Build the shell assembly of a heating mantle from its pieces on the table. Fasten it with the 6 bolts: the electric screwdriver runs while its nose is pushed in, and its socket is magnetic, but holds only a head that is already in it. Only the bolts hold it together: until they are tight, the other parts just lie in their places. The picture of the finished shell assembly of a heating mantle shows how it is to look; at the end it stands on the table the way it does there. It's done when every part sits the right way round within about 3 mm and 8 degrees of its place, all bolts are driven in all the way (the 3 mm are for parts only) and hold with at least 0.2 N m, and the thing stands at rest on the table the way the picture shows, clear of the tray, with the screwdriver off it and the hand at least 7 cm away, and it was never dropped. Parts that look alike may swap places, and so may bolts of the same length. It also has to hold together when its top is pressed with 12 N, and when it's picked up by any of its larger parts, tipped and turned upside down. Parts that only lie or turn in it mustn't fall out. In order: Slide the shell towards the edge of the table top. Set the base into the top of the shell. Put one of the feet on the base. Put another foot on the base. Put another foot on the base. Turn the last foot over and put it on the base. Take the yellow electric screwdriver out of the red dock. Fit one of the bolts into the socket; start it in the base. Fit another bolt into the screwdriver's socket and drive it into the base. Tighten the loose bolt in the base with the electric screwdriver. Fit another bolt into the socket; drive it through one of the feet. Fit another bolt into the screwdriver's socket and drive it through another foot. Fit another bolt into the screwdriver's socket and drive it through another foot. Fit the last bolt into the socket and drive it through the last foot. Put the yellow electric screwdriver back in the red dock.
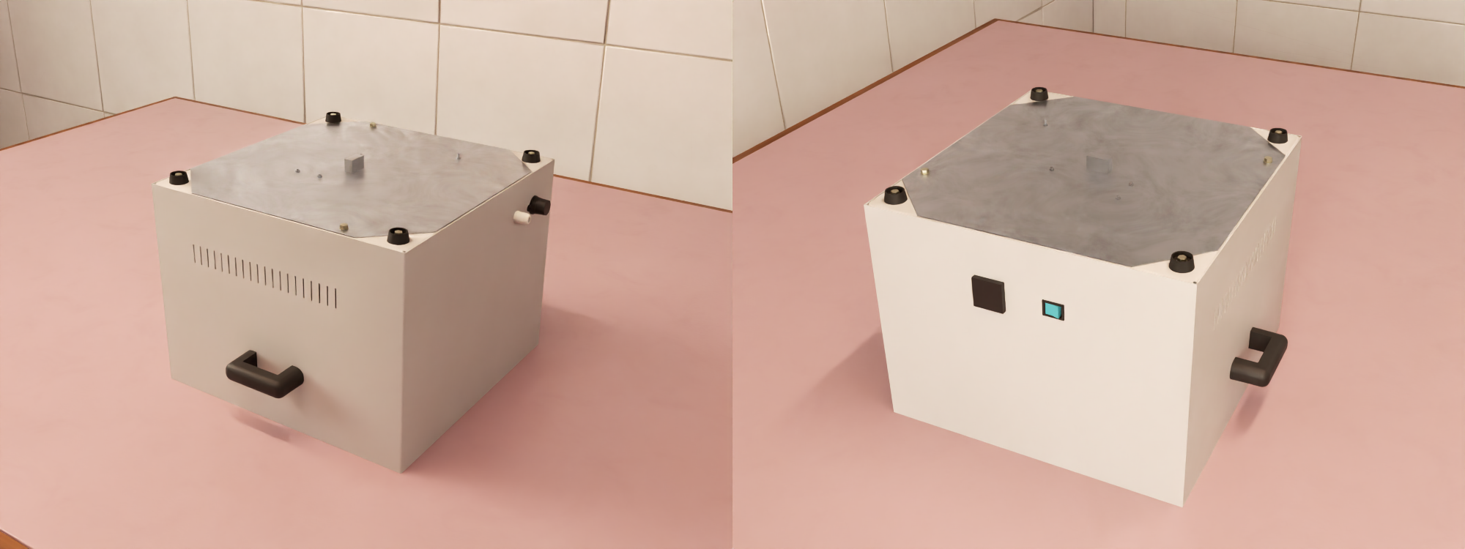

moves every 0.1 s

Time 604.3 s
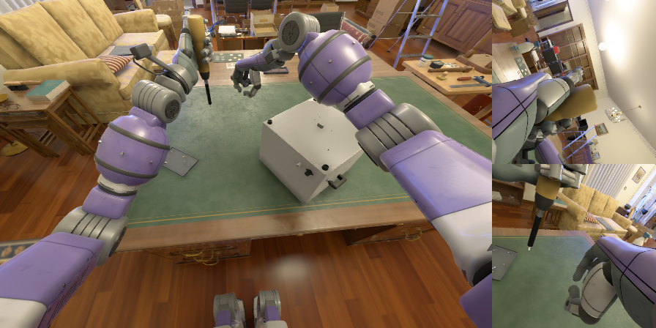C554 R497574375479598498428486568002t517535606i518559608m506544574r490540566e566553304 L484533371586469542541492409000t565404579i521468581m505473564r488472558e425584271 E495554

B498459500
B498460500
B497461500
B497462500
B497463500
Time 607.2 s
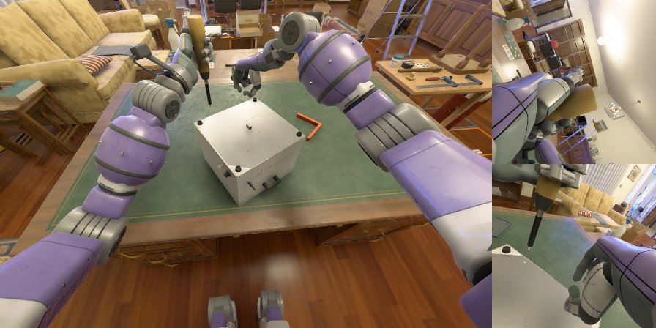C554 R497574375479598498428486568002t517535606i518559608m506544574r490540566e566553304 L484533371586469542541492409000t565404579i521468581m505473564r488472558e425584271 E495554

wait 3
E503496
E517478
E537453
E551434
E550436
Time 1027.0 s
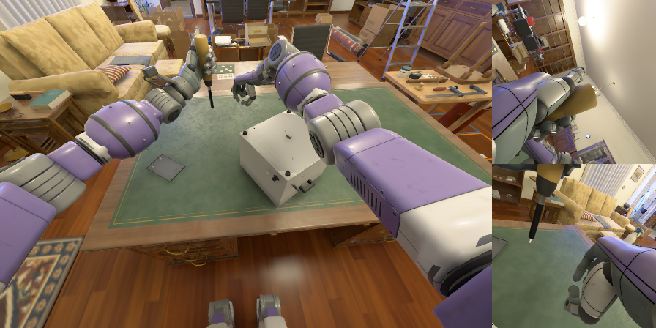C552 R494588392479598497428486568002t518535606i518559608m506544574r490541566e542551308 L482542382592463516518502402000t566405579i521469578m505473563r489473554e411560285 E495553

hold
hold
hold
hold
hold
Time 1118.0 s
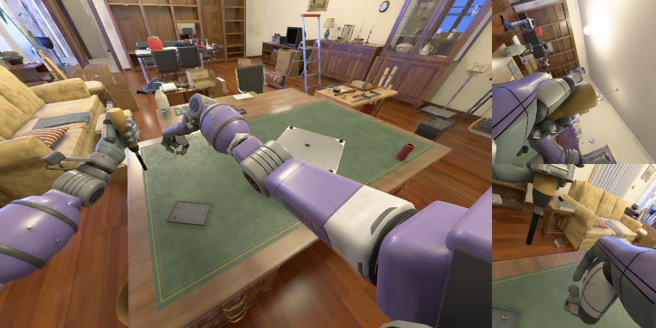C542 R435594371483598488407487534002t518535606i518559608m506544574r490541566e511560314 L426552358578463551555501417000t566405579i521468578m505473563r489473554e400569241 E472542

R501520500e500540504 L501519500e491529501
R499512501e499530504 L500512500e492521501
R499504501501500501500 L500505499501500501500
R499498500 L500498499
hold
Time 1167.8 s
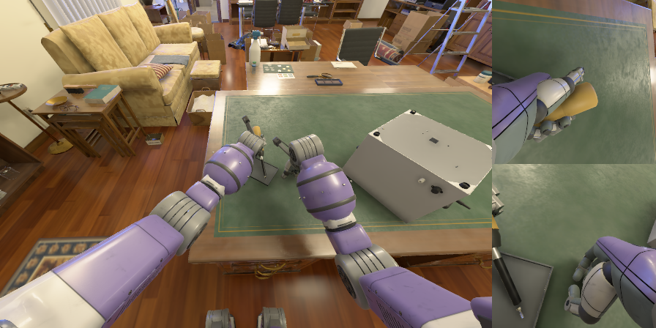C551 R537630342468594492568529568001t517535606i518559608m507543574r490540566e559598260 L522618386572522566554422468000t566405579i521468578m505473563r489473554e466582281 E498551

L500500497
L501499497e493501500
L501499495
L501500493e492503497
L502500493
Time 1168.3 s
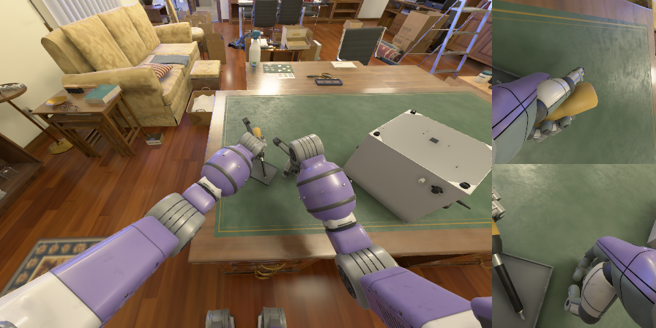C551 R537630343468594492568529568001t517535606i518559608m507543574r490540566e560598260 L522618383571522566554422468000t566405579i521468578m505473563r489473554e462583281 E498551

L501500495e493502499
L501500495e492502500
L501499495
L501499495e494500499
L501500496
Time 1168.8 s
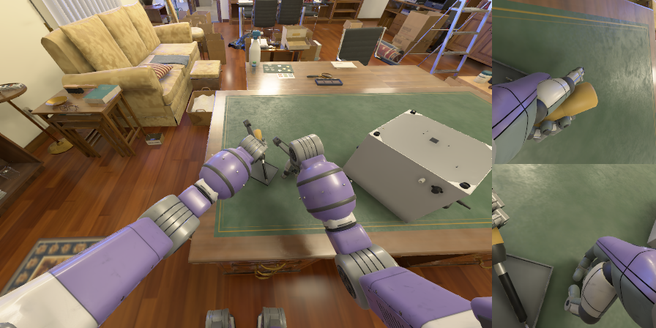C551 R537630343468594492568529568001t517535606i518559608m507543574r490540566e560598260 L522618381571522567554422468000t566405579i521468578m505473563r489473554e459584280 E498551

L501500497e493499501
L501500496
hold
L501500498
hold
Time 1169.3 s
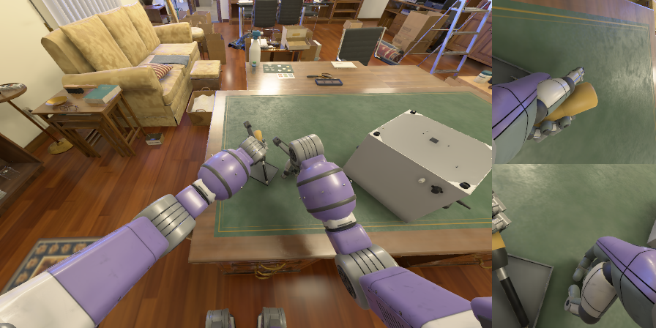C551 R537630342468594492568529568001t517535606i518559608m507543574r490540566e560598260 L523618379571522566554422468000t566405579i521468578m505473563r489473554e458584280 E498551

hold
hold
hold
hold
hold
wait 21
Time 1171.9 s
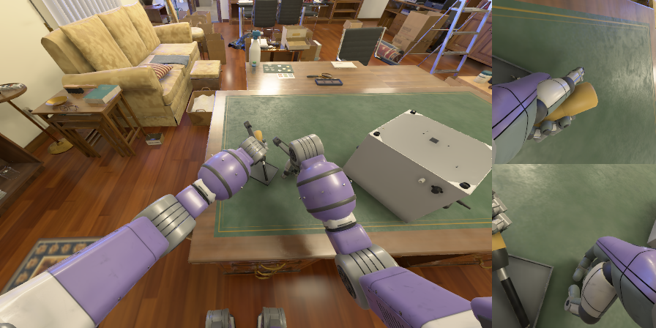C551 R537630342468594492568529568001t517535606i518559608m507543574r490540566e560598260 L523618379572522566554422468000t566405579i521468578m505473563r489473554e458584280 E498551

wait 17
L499498500501500498500
L499498500501502494500
L500498500501503493500
L500498499501502496500
L501499498501502497500
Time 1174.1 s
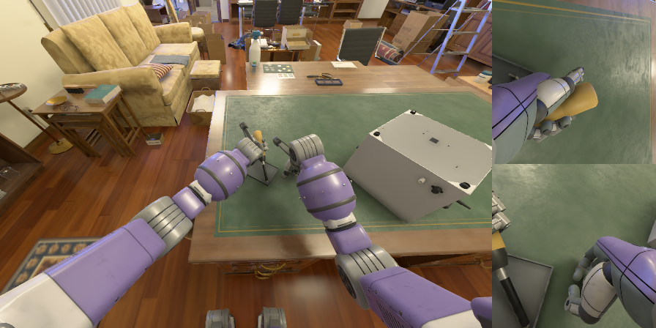C551 R537630342468594492568529568001t517535606i518559608m507543574r490540566e560598260 L523617379575516564547419466000t566405579i521468578m505473563r489473554e456585280 E498551

L501498499501503494500
L500498500501503493500e492499501
L500498499501502495500
L501500499500502497500
L501500499500503495500
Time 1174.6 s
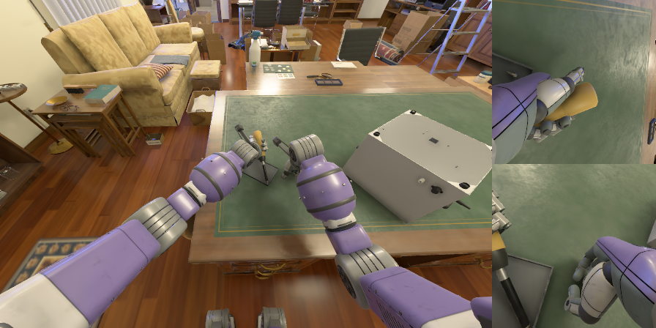C551 R537630343468594492568529568001t517535606i518559608m507543574r490540566e560598260 L524616378579508561537415463000t566405579i521468578m505473563r489473554e453585280 E498551

L501498500501504493500
L499498499501502495500
L499499498
hold
hold
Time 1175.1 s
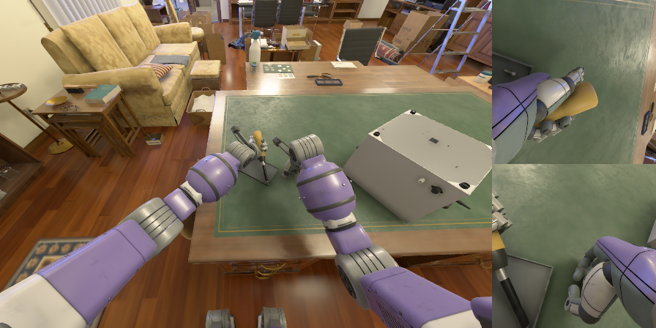C551 R537630342468594492568529568001t517535606i518559608m507543574r490540566e560598260 L524615378581501559530413461000t566405579i521468578m505473563r489473554e451585279 E498551

hold
hold
hold
hold
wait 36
L500500499500500500500
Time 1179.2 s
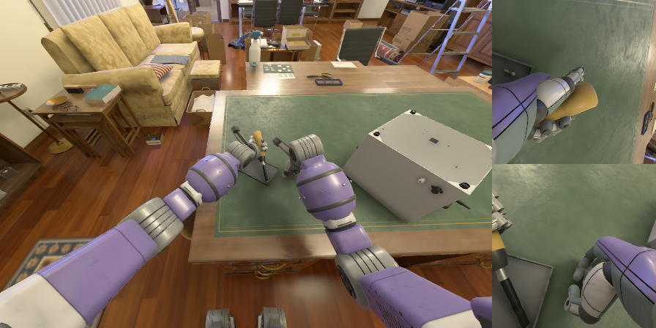C551 R537630342468594492568529568001t517535606i518559608m507543574r490540566e560598260 L524615378581501559530413461000t566405579i521468578m505473563r489473554e451585279 E498551

L501500499500502497500
L501498499501504493500
L500498498501503494500
L499499498500501497500
L500499499500502496500
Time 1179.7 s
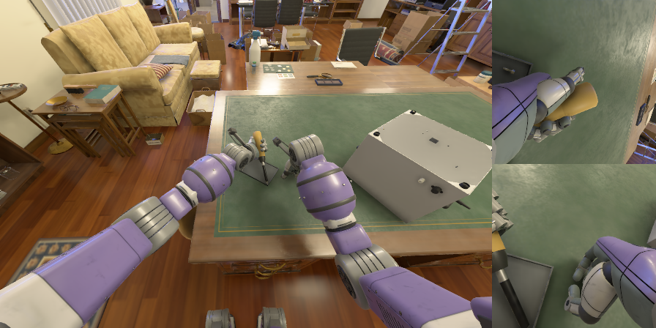C551 R537630343468594492568529568001t517535606i518559608m507543574r490540566e560598260 L524615377583494555521411459000t566405579i521468578m505473563r489473554e449585280 E498551

L501498500501504493500
L500499500501503494500
L499499498501501497500
L501498498501502496500e493492506
L501498500501504492500
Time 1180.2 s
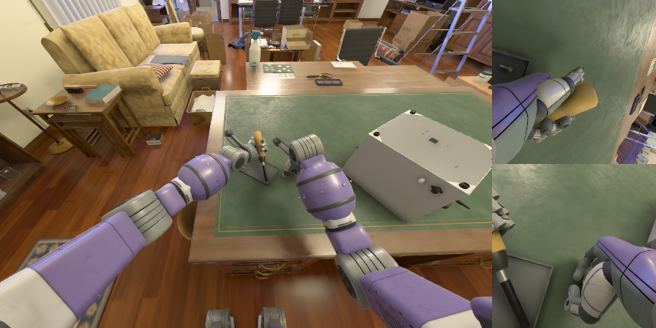C551 R537630343468594492568529568001t517535606i518559608m507543574r490540566e560598260 L524614377585484550509410457000t566405579i521468578m505473563r489473554e445582282 E498551

hold
L497500499500500498500
hold
L500500499
hold
hold
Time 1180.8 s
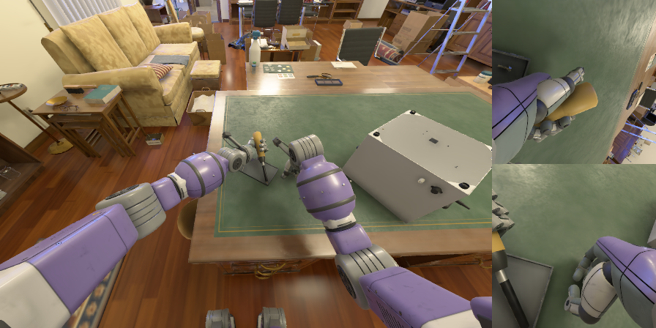C551 R537630343468594492568529568001t517535606i518559608m507543574r490540566e560598260 L524613377585480549504410456000t566405579i521468578m505473563r489473554e443579285 E498551

hold
hold
hold
hold
hold
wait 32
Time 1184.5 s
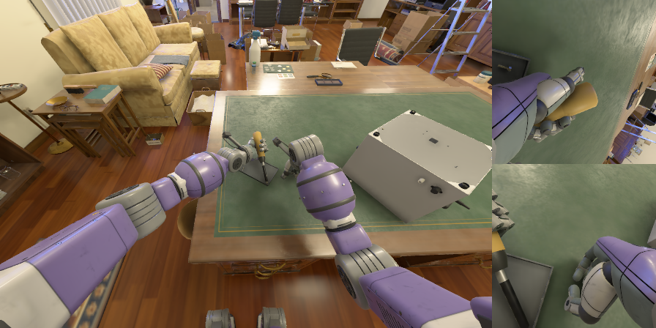C551 R537630343468594492568529568001t517535606i518559608m507543574r490540566e560598260 L524613377585480549504410456000t566405579i521468578m505473563r489473554e443579285 E498551

L500500501
L500500502
L499499503
L499497504
L498496506
